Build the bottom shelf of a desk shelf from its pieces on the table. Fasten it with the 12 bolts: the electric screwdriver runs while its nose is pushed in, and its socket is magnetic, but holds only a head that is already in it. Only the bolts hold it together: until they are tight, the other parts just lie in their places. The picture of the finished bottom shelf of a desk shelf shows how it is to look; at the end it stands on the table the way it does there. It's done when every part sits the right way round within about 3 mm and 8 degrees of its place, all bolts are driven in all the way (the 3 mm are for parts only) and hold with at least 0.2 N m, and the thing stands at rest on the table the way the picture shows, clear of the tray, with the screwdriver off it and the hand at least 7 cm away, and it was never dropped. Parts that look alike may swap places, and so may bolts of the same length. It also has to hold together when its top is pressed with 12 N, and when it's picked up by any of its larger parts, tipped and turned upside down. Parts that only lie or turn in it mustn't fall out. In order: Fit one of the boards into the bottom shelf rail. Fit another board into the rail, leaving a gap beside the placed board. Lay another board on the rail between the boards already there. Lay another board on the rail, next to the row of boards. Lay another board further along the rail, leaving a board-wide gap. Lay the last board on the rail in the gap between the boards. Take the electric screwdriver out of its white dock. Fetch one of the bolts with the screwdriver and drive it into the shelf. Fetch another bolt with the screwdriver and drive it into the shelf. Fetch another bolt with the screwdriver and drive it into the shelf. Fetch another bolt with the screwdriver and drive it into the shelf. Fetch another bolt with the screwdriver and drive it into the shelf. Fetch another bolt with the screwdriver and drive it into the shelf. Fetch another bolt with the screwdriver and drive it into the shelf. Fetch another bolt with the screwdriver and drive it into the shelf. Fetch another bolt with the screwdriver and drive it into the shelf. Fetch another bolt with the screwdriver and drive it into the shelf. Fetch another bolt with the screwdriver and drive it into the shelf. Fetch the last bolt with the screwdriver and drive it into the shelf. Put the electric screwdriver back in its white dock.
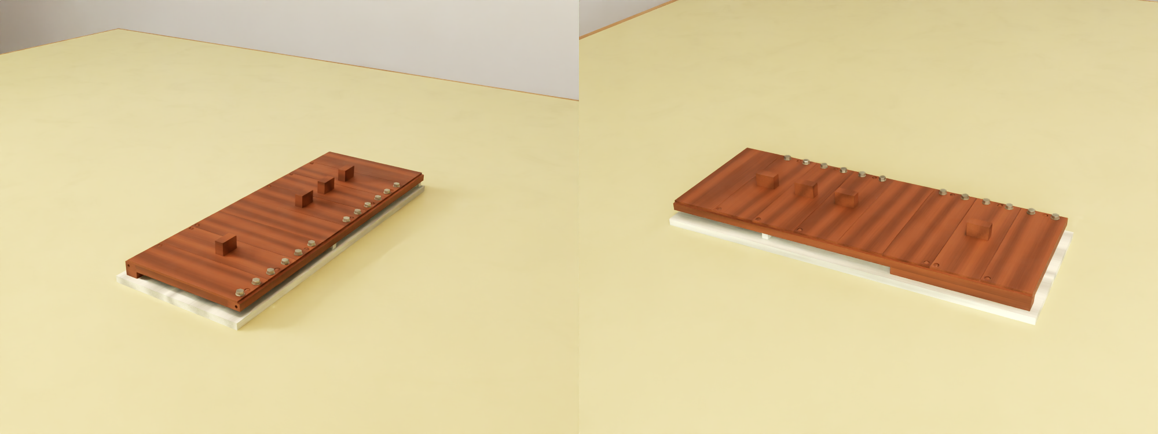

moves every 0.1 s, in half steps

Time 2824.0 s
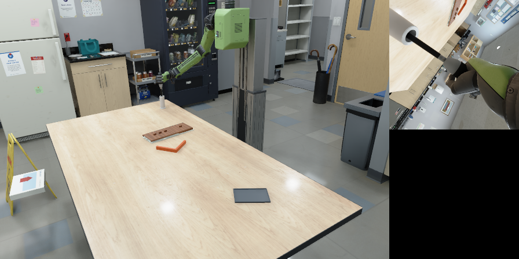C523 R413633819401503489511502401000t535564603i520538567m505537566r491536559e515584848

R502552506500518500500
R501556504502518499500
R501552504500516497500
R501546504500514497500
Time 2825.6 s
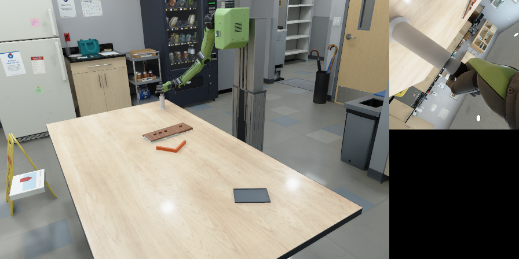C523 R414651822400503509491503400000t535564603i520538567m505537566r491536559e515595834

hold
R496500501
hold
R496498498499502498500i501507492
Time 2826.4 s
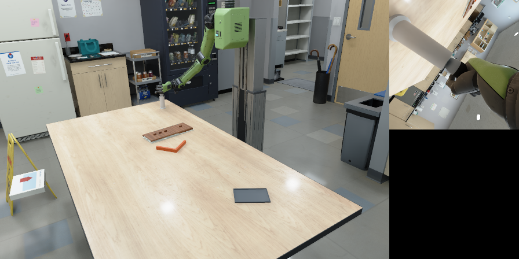C523 R413652822401503510490502400000t535564603i520538567m505537566r490536559e514596833

hold
R500502500502502499500
R500500500
hold
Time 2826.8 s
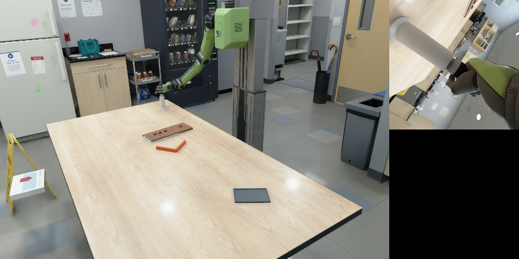C523 R413653822401503511489503401000t535564603i520538567m506537566r490536560e514596832

Rm499510494
Ri500506491
hold
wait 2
R500500500i501502499m500501499r500501499
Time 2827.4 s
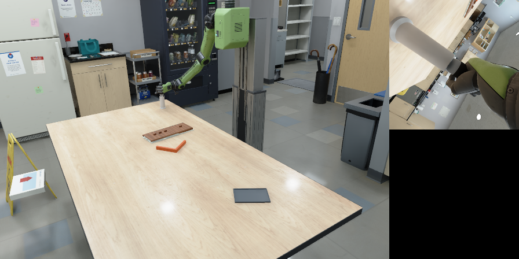C523 R413653822401503511489503401000t535564603i520538567m505537566r490536560e514596832

Rt499493506i500496512m500500506r500500501
Rt495475520i501507542m500507530r500499519
Rt489447523i502539557m499531551r498518548
Rt485443514i503568543m499561549r497549558
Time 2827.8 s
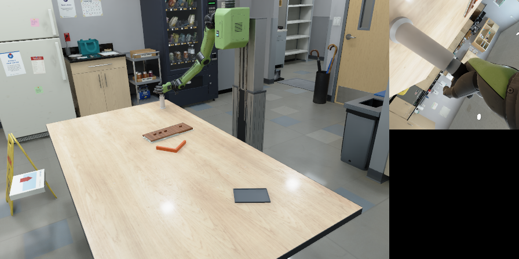C523 R413653822401503511489503401014t529527626i522559621m505553611r490540598e514596832

Rt486454502i502559514r497569539
Rt490473496i498529498m500538506r499554512
Rt494486497i498508498m500517499
Rt497493498i499504499m500509499r500510498
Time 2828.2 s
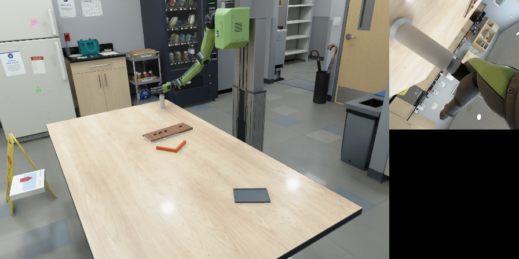C523 R413653822401503511489503401096t516490624i521604625m504604626r487604623e514596832

Rr500504499
hold
hold
R506500498498498501500
R513500497498496501500
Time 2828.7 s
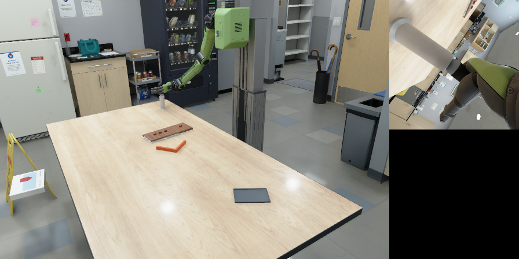C523 R414653822401503510490502401096t515488623i521606624m504606625r487607622e514596832

R526500498500494500500
R535500496500490500500
R545500496500488500500
R553498497500486500500
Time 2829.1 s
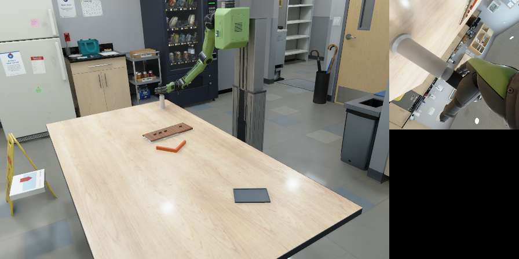C523 R422653821400503504496502400096t515488623i521606624m504606625r487607622e519595835

R561498501500486500500
R567500501500484500500
R565500505501486502500
R561498506501488502500
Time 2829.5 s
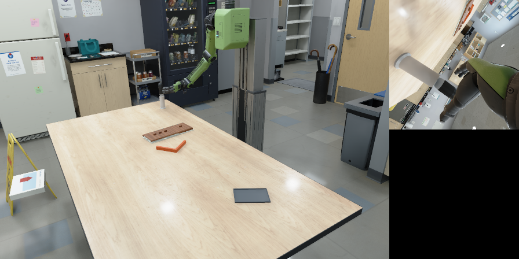C523 R436653822400503493507503400096t515488623i521606624m504606625r487607622e526593841

R548496506500492500500
R534498504500494500500
R518500504
hold
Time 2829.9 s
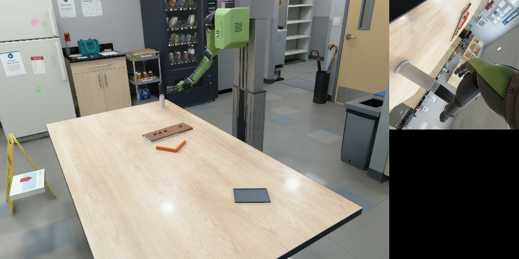C523 R442653822401503490510503401096t515488623i521606624m504606625r487607622e530591843

hold
hold
hold
hold
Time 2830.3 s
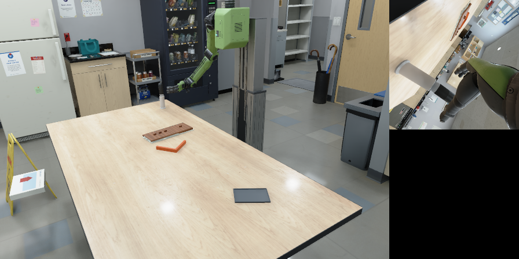C523 R442653822401503490510503401096t515488623i521606624m504606625r487607622e530591843

hold
hold
hold
hold
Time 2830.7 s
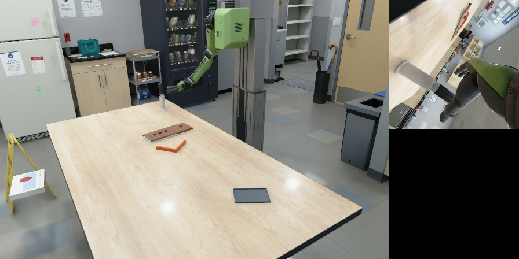C523 R442653822401503490510503401096t515488623i521606624m504606625r487607622e530591843

done
